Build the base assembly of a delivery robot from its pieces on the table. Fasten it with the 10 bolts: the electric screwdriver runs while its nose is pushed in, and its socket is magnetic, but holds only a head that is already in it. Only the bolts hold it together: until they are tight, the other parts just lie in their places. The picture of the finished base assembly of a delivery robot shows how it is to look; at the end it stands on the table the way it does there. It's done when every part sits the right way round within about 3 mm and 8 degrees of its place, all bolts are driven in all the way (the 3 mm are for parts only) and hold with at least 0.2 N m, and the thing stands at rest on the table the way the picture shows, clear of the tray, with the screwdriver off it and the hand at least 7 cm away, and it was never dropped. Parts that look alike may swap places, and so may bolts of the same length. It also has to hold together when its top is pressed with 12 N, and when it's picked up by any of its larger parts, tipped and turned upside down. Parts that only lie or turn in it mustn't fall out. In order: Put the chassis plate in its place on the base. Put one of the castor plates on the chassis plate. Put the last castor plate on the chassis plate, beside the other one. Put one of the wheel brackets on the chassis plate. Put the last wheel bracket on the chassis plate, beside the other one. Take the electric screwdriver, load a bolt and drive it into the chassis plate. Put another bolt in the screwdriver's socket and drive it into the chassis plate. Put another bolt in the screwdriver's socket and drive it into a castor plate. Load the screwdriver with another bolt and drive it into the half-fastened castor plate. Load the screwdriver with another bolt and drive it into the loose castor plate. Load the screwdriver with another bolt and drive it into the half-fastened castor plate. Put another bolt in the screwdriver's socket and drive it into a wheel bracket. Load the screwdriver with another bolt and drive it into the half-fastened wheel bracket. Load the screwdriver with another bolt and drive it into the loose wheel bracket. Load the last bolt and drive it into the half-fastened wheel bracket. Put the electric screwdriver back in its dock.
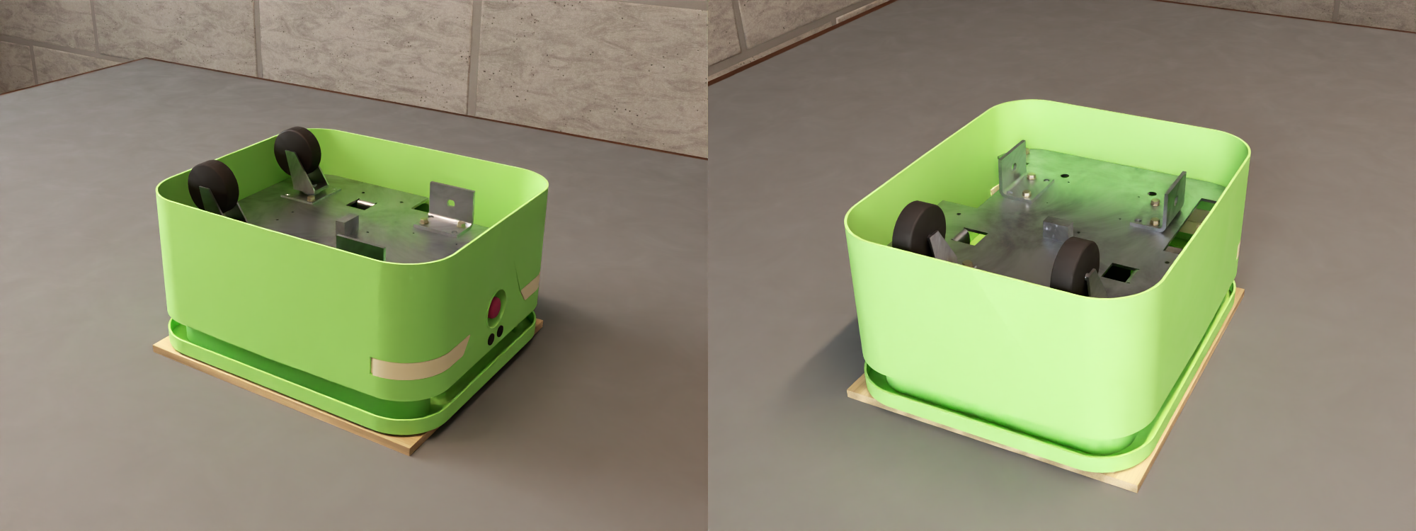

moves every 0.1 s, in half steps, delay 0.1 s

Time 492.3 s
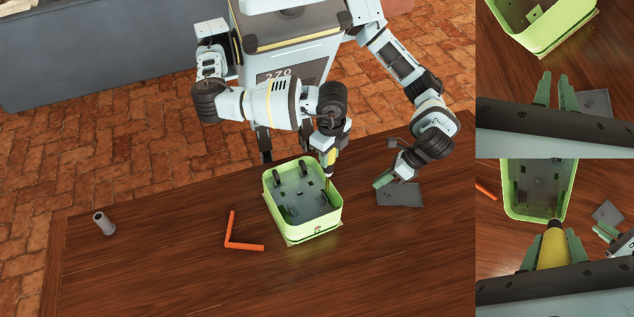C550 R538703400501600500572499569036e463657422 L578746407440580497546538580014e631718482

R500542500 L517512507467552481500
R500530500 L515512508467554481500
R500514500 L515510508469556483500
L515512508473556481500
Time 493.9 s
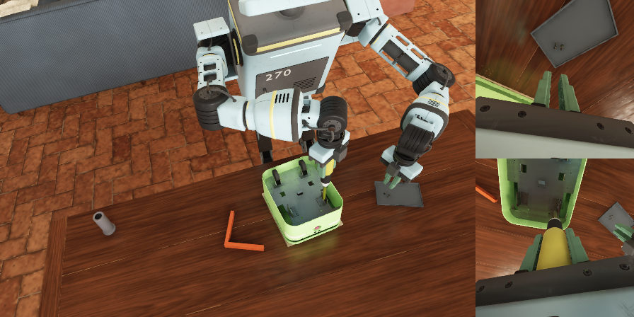C550 R537712399499600500572500569036e463661421 L592756413488599499554506416014e636710481

L520528510498550486500
L517534507499538490500
L511544507501520496500
L505534503
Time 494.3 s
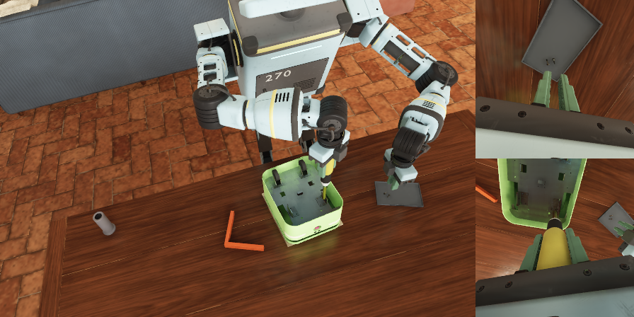C550 R537712399499600500572500569036e463661421 L597763416499600500518500402014e638709481

L503518501500500500500
hold
L498500501
hold
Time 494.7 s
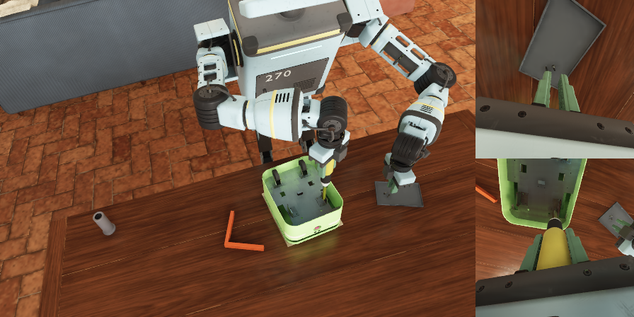C550 R537712399499600500572500569036e463661421 L597767416499600500516500401014e638711482

hold
hold
hold
hold
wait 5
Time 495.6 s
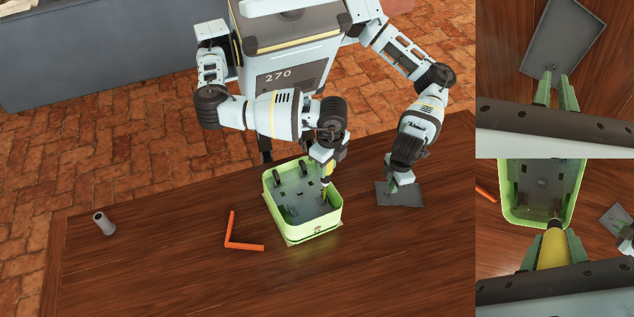C550 R537712399499600500572500569036e463661421 L597767416499600500516500401014e637711482

hold
hold
hold
hold
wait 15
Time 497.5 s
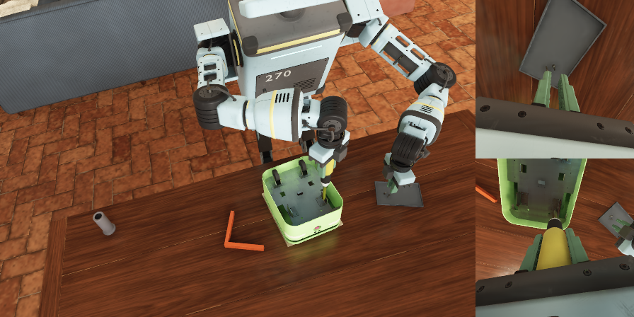C550 R537712399499600500572500569036e463661421 L597767416499600500516500401014e637711482

hold
R500500500 L503504501500500500497
R503510501 L505514503500500500507
R503518503 L508526504500498500500
R503520503 L509532503
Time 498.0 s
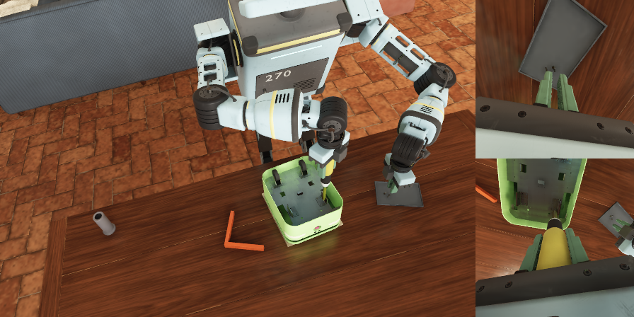C550 R537713399500600500572500569036e464661421 L598768416499600500516500401011e638711483

R503516501 L509530503499498498500
R501512502 L506528504
R501508502 L503524501
R500508500 L500518500
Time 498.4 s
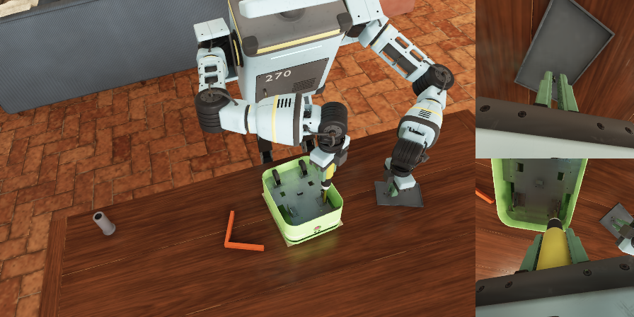C550 R538717399499600500572500569036e464664420 L599775417500600500517500401011e637714484

R500506500 L500514500
R500502500 L500510500
hold
hold
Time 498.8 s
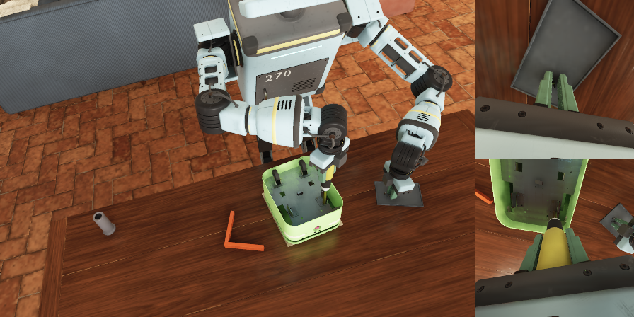C550 R538719399499600500572500569036e464665420 L599778417500600500517500401011e637715484

L500500500500500500496
hold
hold
hold
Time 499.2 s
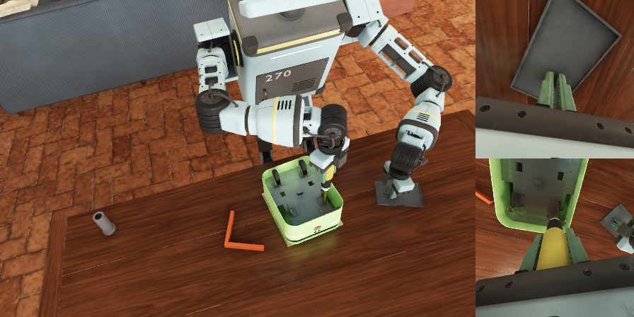C550 R538719399499600500572500569036e464665420 L599779417500600500517500401006e636715484

hold
L503500497
L504500492
L505500490
L503500491
L503500495
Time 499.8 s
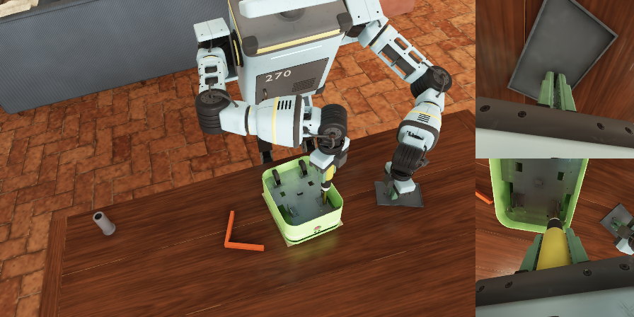C550 R538719399499600500572500569036e464665420 L600779416500600500517500401006e636715483

L501500497500500500503
hold
L499500498500498500500
L493500498500492500500
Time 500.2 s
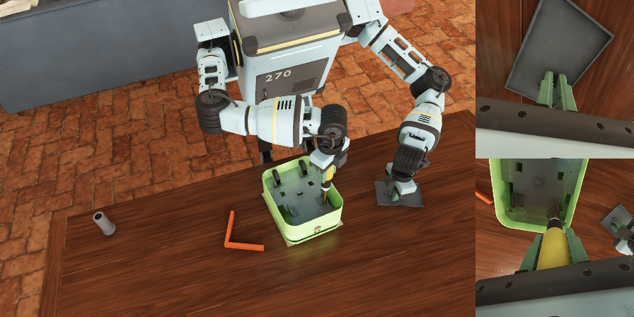C550 R538719399499600500572500569036e464665420 L600779415500600500517500401008e636715483

L489500497500486500500
L486502496500484500500
L484502497500484500500
L484502497500484500500
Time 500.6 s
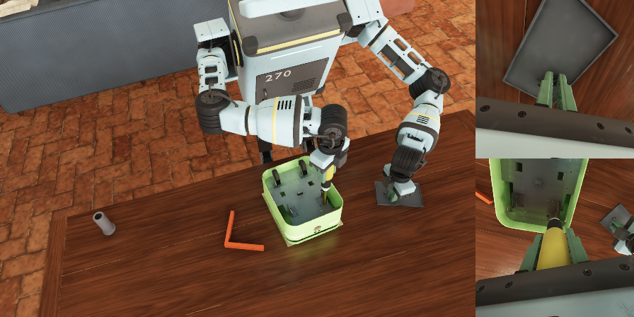C550 R538719399499600500572500569036e464665420 L599779414500600500526500403008e634715482

L486502496500486500500
L491502497500492500500
L494504500500496500500
hold
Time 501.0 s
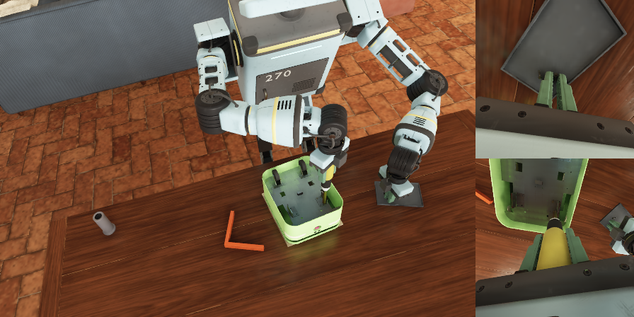C550 R538719399499600500572500569036e464665420 L596779413500600500535500406008e632716481

hold
L498504501501500502492
hold
R500498500 L500504500500500500500
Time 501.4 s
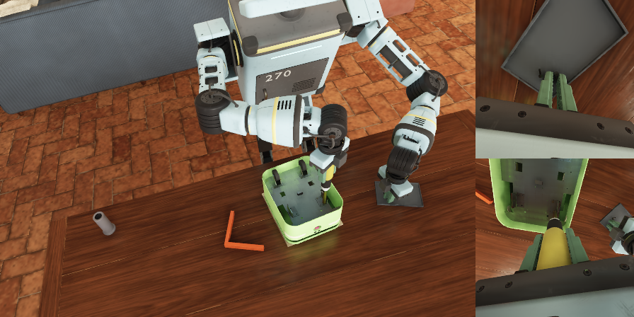C550 R538719399499600500572500569036e464665420 L596779413500600500536500407006e632717481

hold
hold
hold
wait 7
R501500497
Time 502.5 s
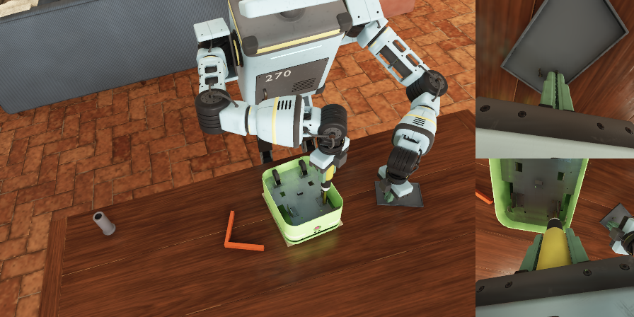C550 R538719399499600500572500569036e464665420 L596779413500600500536500407002e632717481

R503504495
R501506497
R498504507
R496504508
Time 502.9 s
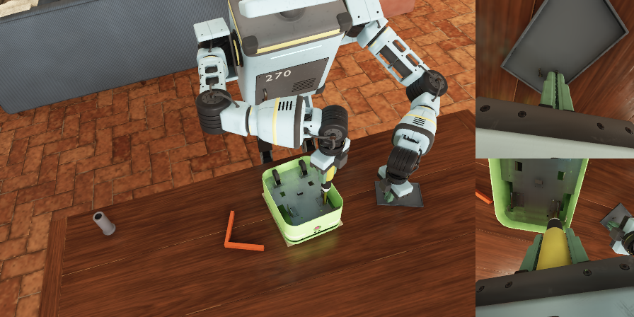C550 R538719399499600500572501569036e464665420 L596779413500600500536500407002e632717481

R499504498
R500502494
R501502497
R501504502
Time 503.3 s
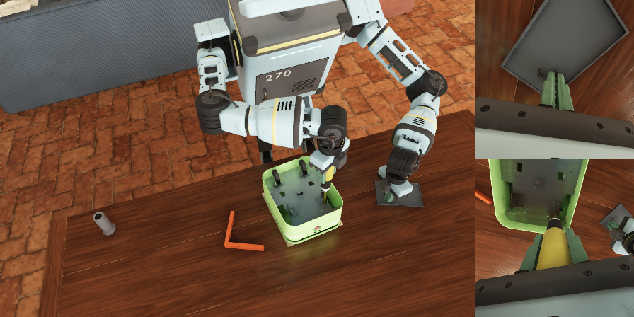C550 R538720399499600500572500569036e464665420 L596779413500600500536500407002e632717481

R501506502
R500510500
R500512500
R500512500
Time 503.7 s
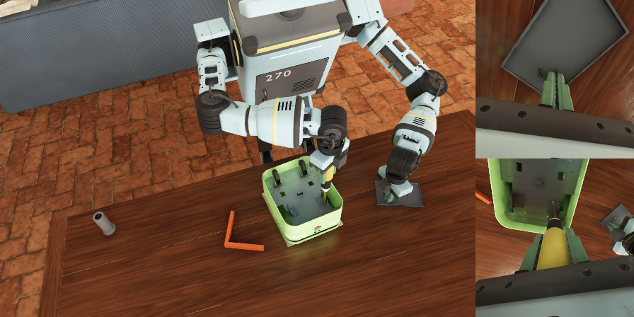C550 R538720400499600500572501569036e464665420 L596779413500600500536500407002e632717481

hold
R500510500
hold
hold
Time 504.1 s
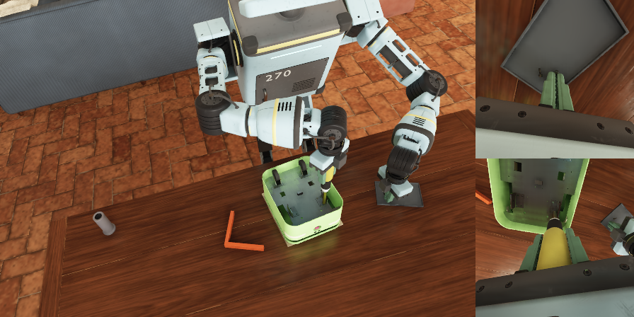C550 R538721400499600500572501569036e464666420 L596779413500600500536500407002e632717481

R499510498500502500500
R501510497
R502510499
R503510501
